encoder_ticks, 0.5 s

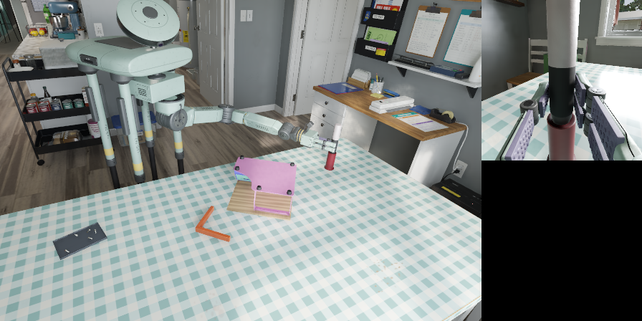R joints -87 77 91 86 129 -1 -26, 883 387 127, 100 0 0, 0 -100 -1, 30. Torso joints 565. Base. Camera 1198 -884 777, -47 71 -52, 83 56 3
1056,2927,3078,3030,3510,2031,1757,30,565,0,0,2048

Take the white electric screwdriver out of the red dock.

1054,2933,3071,3039,3505,2041,1755,0,565,0,0,2048
